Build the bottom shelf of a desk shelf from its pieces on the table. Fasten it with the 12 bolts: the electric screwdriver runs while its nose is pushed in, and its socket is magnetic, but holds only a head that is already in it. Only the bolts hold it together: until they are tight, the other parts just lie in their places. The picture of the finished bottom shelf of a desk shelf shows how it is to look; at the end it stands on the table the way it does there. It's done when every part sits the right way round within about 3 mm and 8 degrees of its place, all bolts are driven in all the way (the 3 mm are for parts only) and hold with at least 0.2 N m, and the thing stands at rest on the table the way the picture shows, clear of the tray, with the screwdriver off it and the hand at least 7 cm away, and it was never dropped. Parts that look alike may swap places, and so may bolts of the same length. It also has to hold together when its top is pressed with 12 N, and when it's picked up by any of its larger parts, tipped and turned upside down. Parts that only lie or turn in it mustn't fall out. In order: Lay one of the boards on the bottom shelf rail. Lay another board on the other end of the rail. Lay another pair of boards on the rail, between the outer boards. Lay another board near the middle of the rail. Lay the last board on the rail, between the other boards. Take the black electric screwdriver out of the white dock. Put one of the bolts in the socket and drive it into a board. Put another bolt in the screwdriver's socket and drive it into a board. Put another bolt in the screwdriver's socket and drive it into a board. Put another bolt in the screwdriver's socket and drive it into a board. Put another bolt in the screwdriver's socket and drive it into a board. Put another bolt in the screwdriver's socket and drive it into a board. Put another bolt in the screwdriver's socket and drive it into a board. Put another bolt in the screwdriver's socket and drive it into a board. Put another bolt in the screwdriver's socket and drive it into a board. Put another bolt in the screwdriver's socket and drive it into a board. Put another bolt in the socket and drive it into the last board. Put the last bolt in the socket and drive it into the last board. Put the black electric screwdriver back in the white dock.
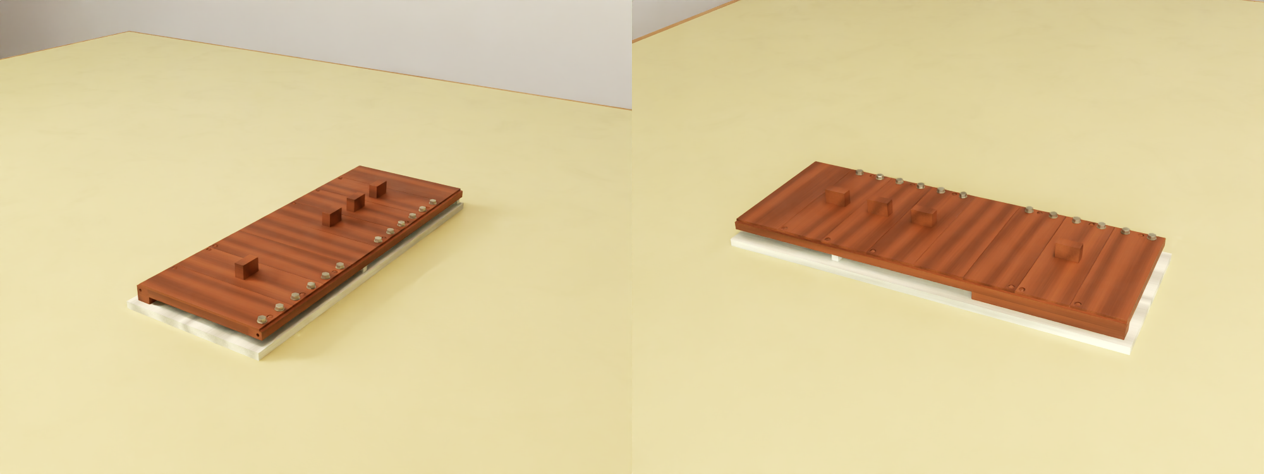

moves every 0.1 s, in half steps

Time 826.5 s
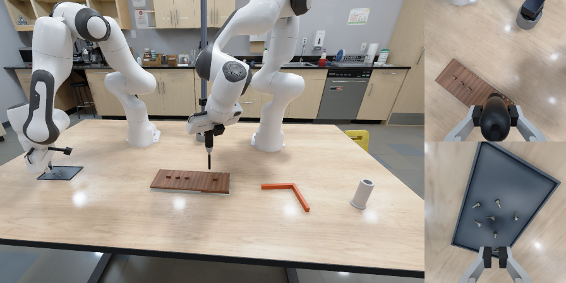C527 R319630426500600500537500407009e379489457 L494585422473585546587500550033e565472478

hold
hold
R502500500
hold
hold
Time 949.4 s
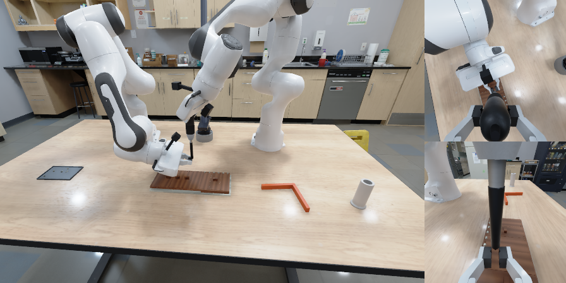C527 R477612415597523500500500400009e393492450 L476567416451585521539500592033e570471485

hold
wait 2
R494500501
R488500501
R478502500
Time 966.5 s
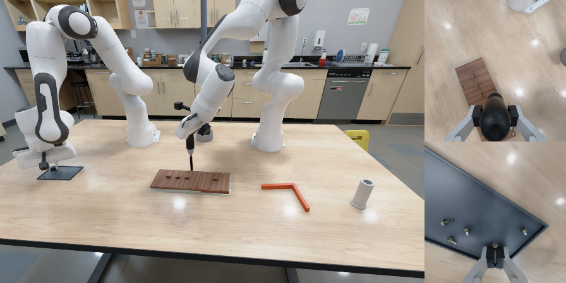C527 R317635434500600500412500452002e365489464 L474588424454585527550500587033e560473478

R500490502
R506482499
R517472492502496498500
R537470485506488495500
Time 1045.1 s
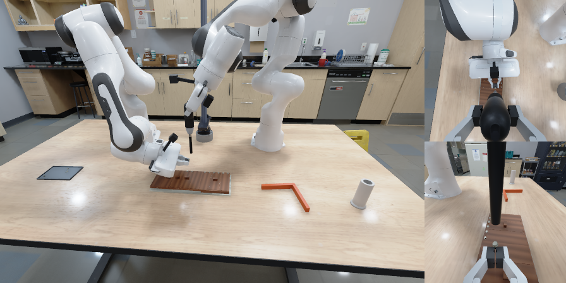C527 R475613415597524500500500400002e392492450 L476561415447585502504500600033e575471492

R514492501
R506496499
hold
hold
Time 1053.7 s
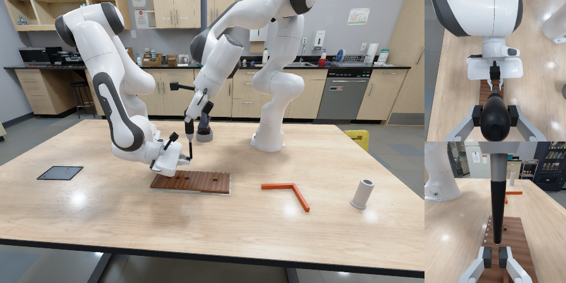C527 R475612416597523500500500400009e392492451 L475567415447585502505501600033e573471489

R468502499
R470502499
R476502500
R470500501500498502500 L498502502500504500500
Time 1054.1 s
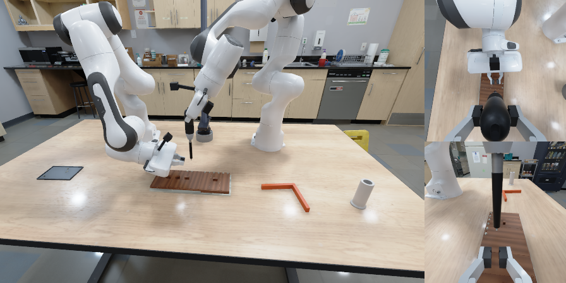C527 R468612415597523500500501400009e390491452 L475567415447585502505501600033e573471489

R456500500499498506500 L494506505500512500500
R440504497497496512500 L489510511500522500500
R428508498496494520500 L483516516502532500500
R414512500495490529500 L478522522502544500500
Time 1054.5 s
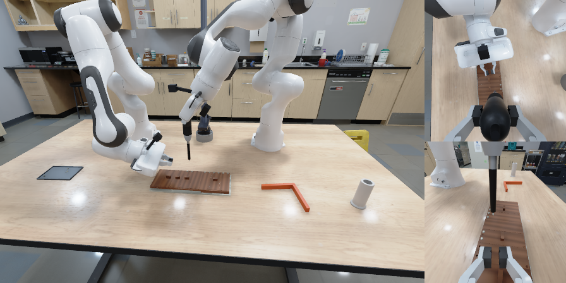C527 R455613415594534503503498400009e388488456 L473570418448585513524500597033e570471486

R403512499493488535500 L472528527500554500500
R395512495493486537500 L472528527500556500500
R393510491493486537500 L476528524500552500500
R390510486493484537500 L480528518500542502500
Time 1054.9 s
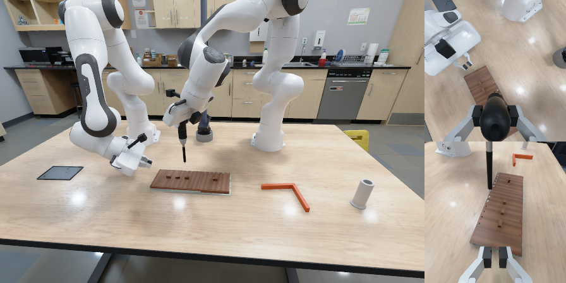C527 R433616414582557509514495401009e388482464 L467576423457585531560501580033e562472479

R392512480495484537500 L483528514502532502500
R392514478493484535500 L489530509502520500500
R394514479493484533500 L493530507500512500500
R394512485493484533500 L496526504
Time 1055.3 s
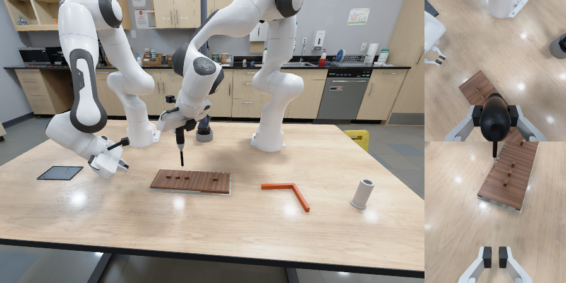C527 R410618410564575514526496404009e386481467 L465583425462584538571500571033e556474475

R395512489493482531500 L500520502
R395512495491482531500
R394514501491484529500 L502502500
R394512507488484527500
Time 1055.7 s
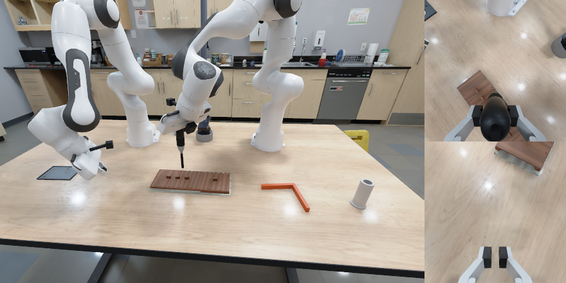C527 R388621410546588516539496408009e384481468 L465585425462584538571500571033e555475474

R395512513488484527500
R395512519488484527500
R394514524490484525500
R394512526488484525500
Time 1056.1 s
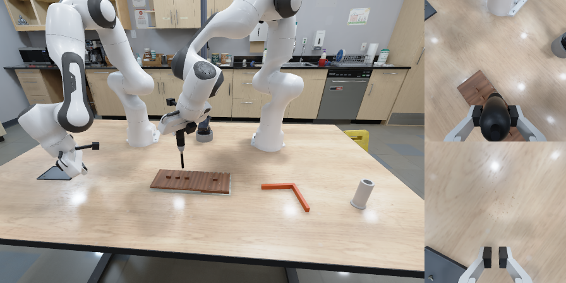C527 R365623414528595513550497414009e381480470 L465585425462584538571500571033e555475474

R394512530488484523500
R397510535488484523500
R401512543488484523500
R412510546488484521500
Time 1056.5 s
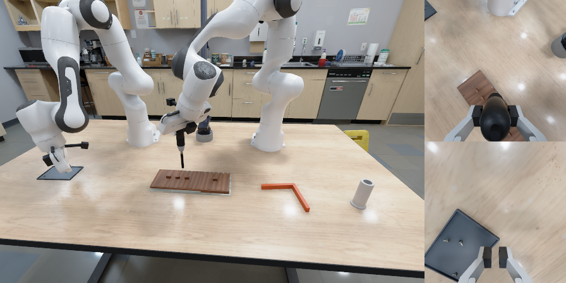C527 R344625422511599506561498421009e377480471 L465585425462584538571500571033e555475474

R422512547488486519500
R435514540489488517500
R453518532493492513500
R471518517497496508500
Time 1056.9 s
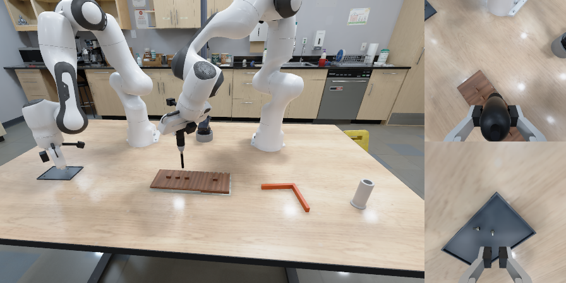C527 R332628430501600500567499426009e372482472 L465585425462584537571500571033e555475474

R489518507
hold
R500504500
hold
hold
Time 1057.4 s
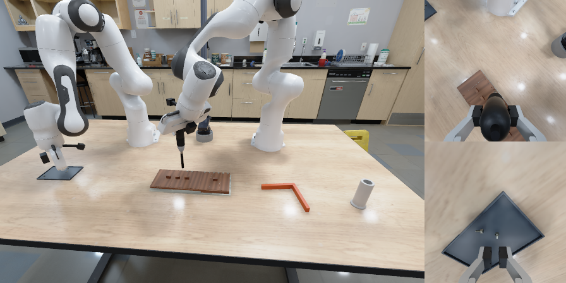C527 R331630430500600500567500426009e370483470 L465585425462584538571500571033e555475474

hold
hold
hold
hold
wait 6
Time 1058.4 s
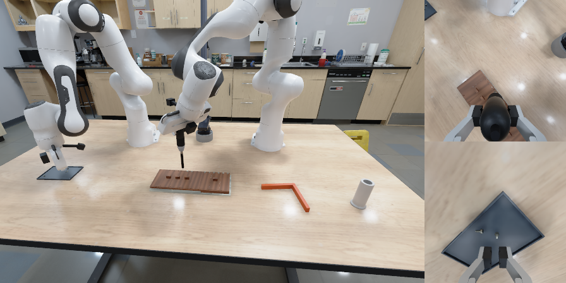C527 R331630430500600500567500426009e370483470 L465585425462584538571500571033e555475474

hold
hold
hold
hold
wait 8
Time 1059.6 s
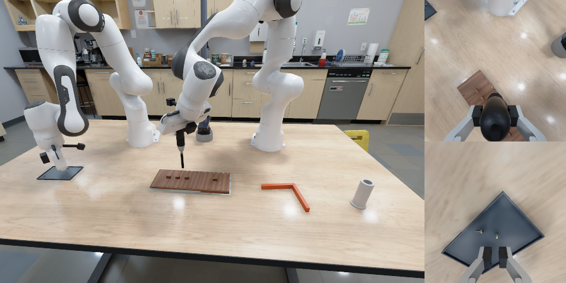C527 R331630430500600500567500426009e370483470 L465585425462584538571500571033e555475474

hold
hold
hold
hold
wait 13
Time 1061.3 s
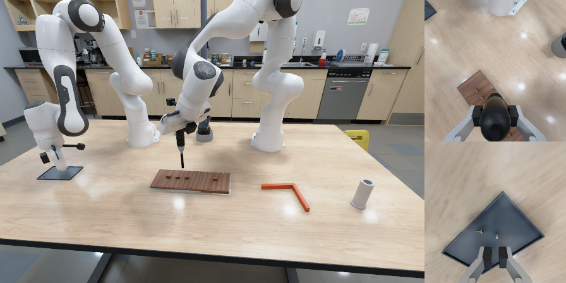C527 R331630430500600500567500426009e370483470 L465585425462584538571500571033e555475474

hold
hold
hold
hold
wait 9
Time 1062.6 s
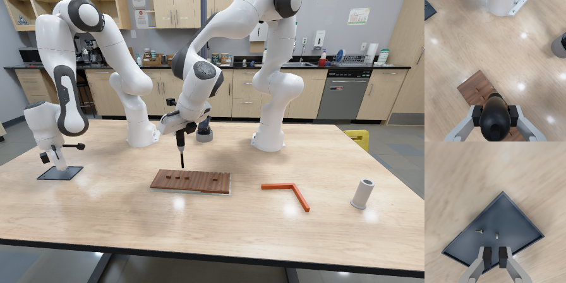C527 R331630430500600500567500426009e370483470 L465585425462584538571500571033e555475474

hold
hold
hold
hold
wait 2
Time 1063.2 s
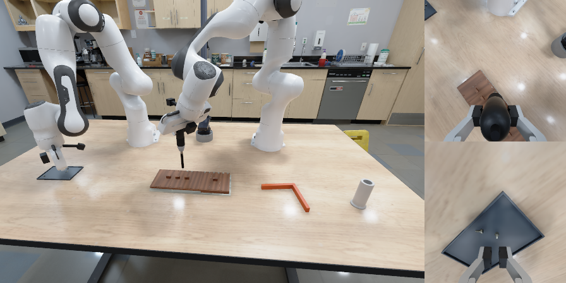C527 R331630430500600500567500426009e370483470 L465585425462584538571500571033e555475474

hold
hold
hold
hold
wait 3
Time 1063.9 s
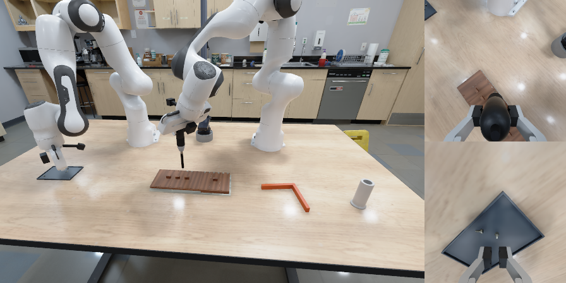C527 R331630430500600500567500426009e370483470 L465585425462584538571500571033e555475474

hold
hold
hold
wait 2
R500504500 L500502500
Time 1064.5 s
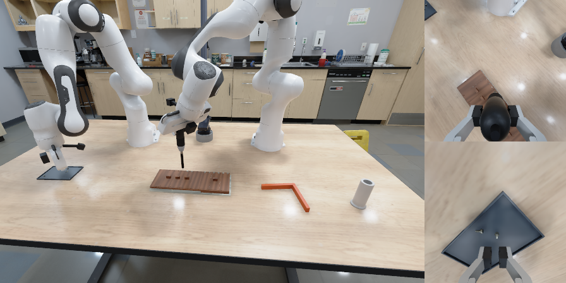C527 R331630430500600500567500426009e370483470 L465585425462584538571500571033e555475474

R502510498 L502506498
R502516498 L502508498
R502516498 L500506498
R500514500 L500504500
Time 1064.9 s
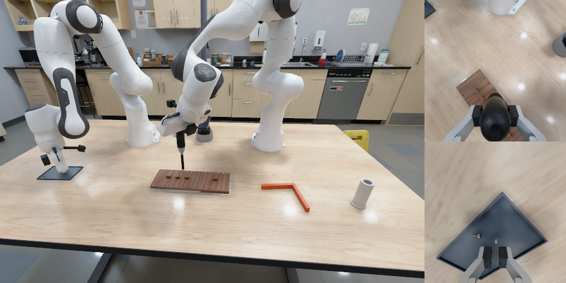C527 R331633430500600500567500426009e368485468 L465586425462584538571500571033e554475473

R498510498 L500504500
R498508498 L500504500
R500506500 L500504500
L500502500
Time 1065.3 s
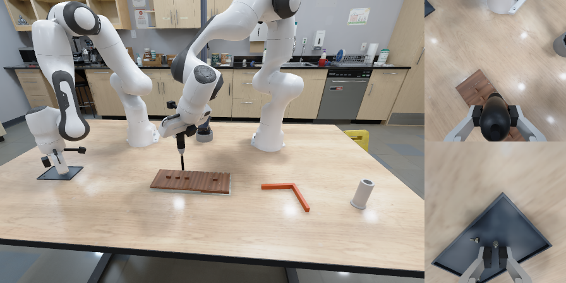C527 R331635429500600500567500426009e367486466 L465588425462584538571500571033e553475473

R500502500
hold
hold
hold
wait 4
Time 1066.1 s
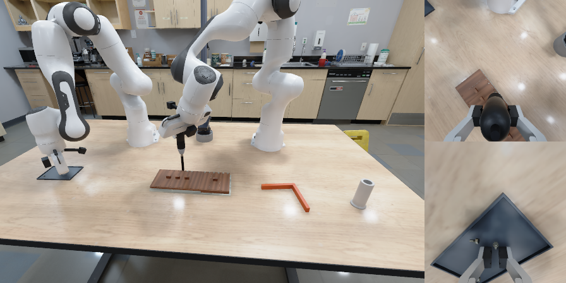C527 R331635429500600500567500426009e367486466 L465588425462584538571500571033e553475473

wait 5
R500500500500500500497
hold
hold
R500500500500500500497
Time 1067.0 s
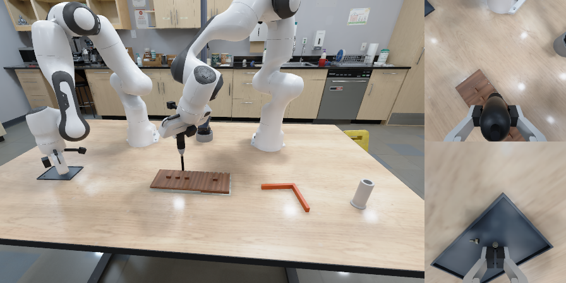C527 R331635429500600500567500426003e367486466 L465588425462584538571500571033e553475473

hold
hold
R500500500500500500509
hold
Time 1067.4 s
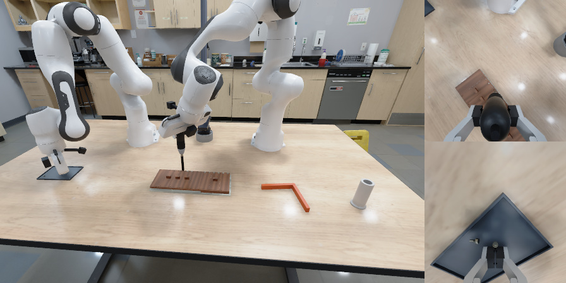C527 R331635429500600500567500426002e367486466 L465588425462584538571500571033e553475473

hold
hold
hold
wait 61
R500496500500500500490
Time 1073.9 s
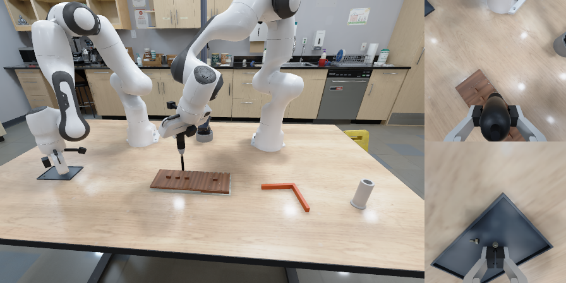C527 R331635429500600500567500426003e367486466 L465588425462584538571500571033e553475473

R502488500
R508478495502502500500
R521472490504504498500
R543472484507508493500
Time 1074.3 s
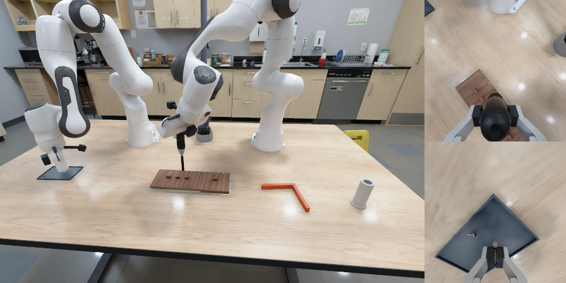C527 R335630428501600502565500424002e371484468 L465588425462584538571500571033e553475473

R566480476511512487500
R586488468513516483500
R599490465515518483500
R605490465514518481500 L500500498
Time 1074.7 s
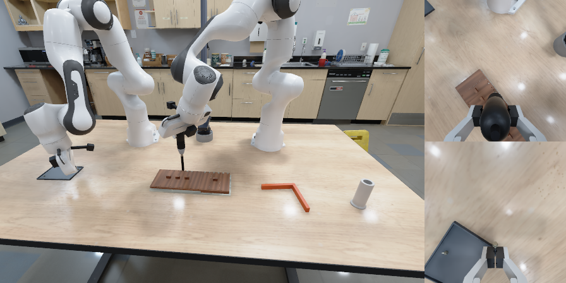C527 R353627422513599510555501417002e378481469 L465588425462585538571500571033e553475473

R605488466514518481500 L500502498
R606488468514518479500
R606490470512518477500 L500502500
R606492476512518475500 L500504500
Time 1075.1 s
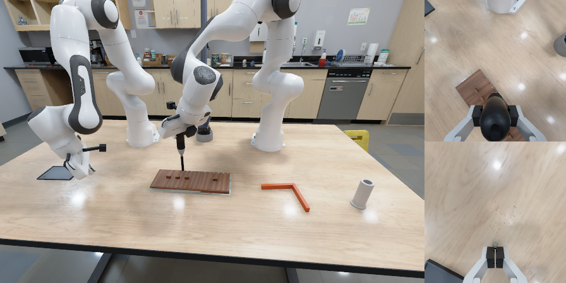C527 R375625415529594516543502410002e383481468 L465588425462584538571500571033e553475472

R607492482510520475500
R605490489508520475500
R606490495508520473500 L500506502
R608490500507520471500
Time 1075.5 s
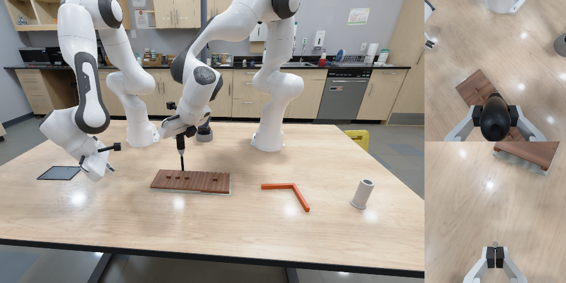C527 R398623413548586517530502405002e387481467 L465588425462584538570500571033e553475472

R611492504505520469500e504502496 L502506502
R611492508503520468500
R612490512503520468500
R608488520503520466500 L500506502
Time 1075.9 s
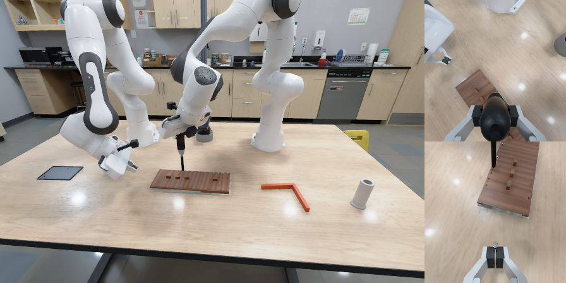C527 R422621415567573511516500401002e389481466 L465588425462584537570501571033e553475472

R603488529503520466500
R593492534503520466500
R583494535503516468500 L500506502
R569498530502512474500
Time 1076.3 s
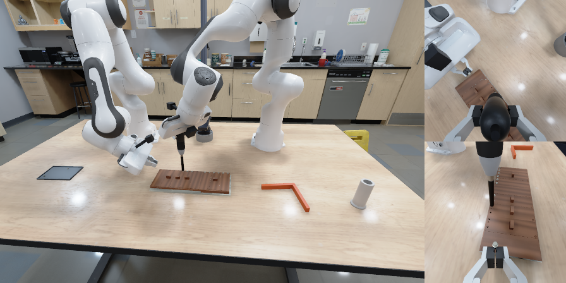C527 R441619422583556502503500400002e391482465 L465589425462584538570500571033e553475472

R552504521503508484500 L498506500
R541512514501504490500
R537520505
R530526501500502498500
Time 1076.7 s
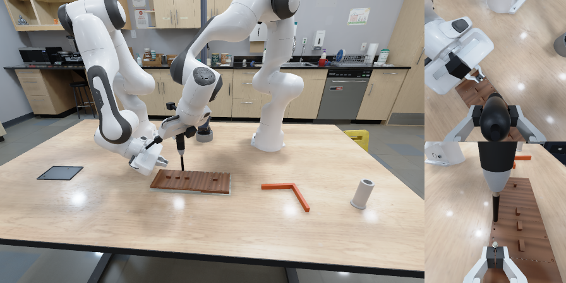C527 R450622424587550500500500400002e391485459 L465589425462584538571500571033e552476472

R522526502
R516522503 L502506500
R508518501
R502514502
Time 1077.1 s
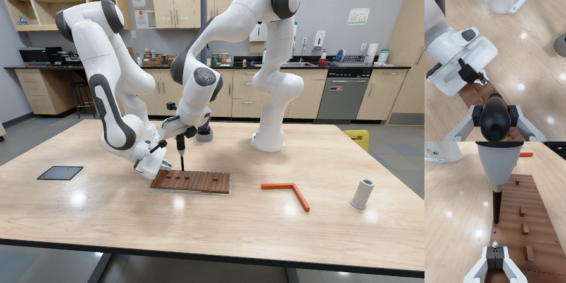C527 R453627425587550500500500400002e391489454 L465589425462584538570500571033e553476472

R500510500 L500506502
R500506500
R498504498
R500504500
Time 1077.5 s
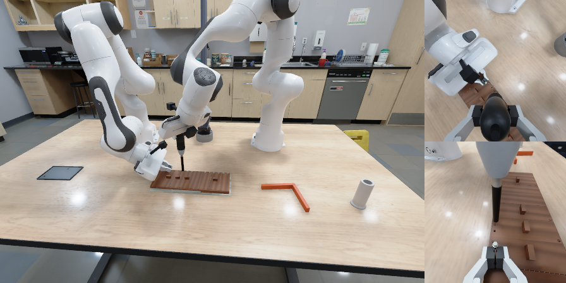C527 R453628425587550500500500400002e391490452 L465589425462584538570500571033e553476472

R500504500 L500506500
R500504502
R500504500
hold
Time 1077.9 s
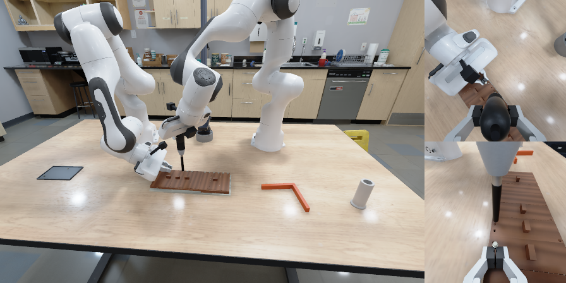C527 R453629425587550500500500400002e390491452 L465589425462584538570500571033e552476472

R500504500
hold
hold
hold
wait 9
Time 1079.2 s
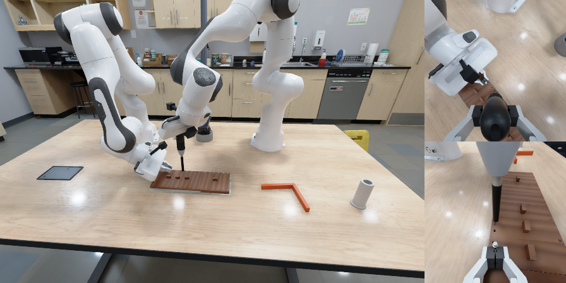C527 R453629425587550500500500400002e390491452 L465589425462584538570500571033e552476472

L500506500
hold
hold
L500506500
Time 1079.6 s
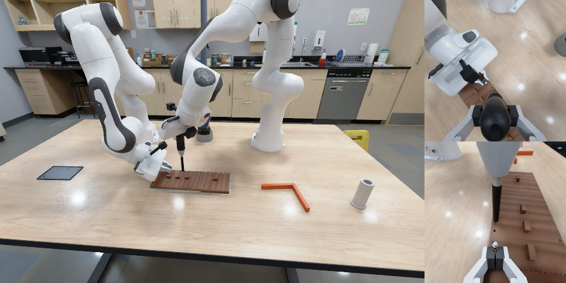C527 R453629425587550500500500400002e390491452 L465589425462584538570500571033e552476472

hold
L500508502
hold
hold
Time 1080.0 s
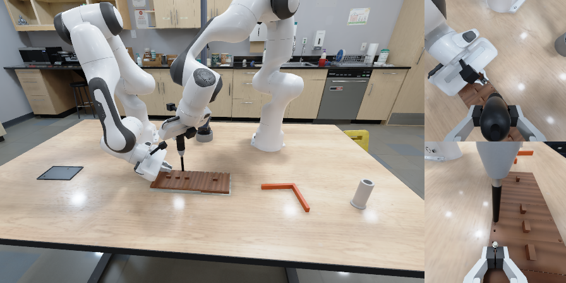C527 R453629425587550500500500400002e390491452 L465590425462584538570500571033e552476472

L500506500
hold
hold
hold
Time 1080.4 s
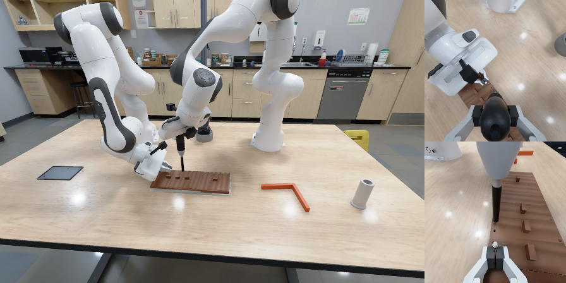C527 R453629425587550500500500400002e390491452 L465590425462584538570500571033e552476472

hold
hold
hold
hold
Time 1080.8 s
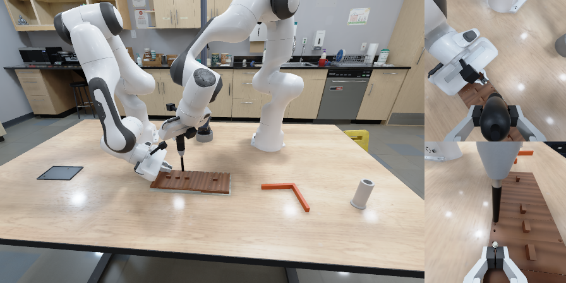C527 R453629425587550500500500400002e390491452 L465590425462584538570500571033e552476472

hold
hold
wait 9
L500502500
L500498500
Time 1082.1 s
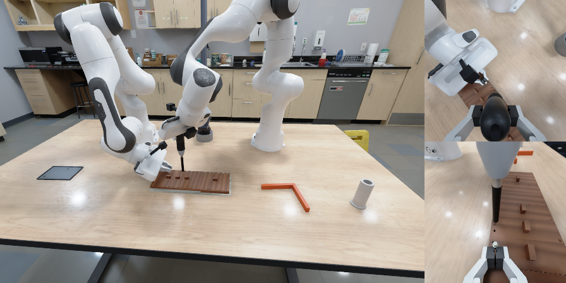C527 R453629425587550500500500400002e390491452 L465589425462584538570500571033e552476472

L500490500
L502486500
L500476500
L500472500
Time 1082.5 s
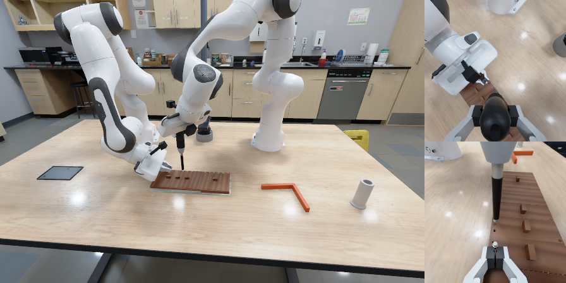C527 R453629425587550500500500400002e390491452 L465586425462585537570500571033e554475473

L500474502
L500478500500502500500
L500486500
hold
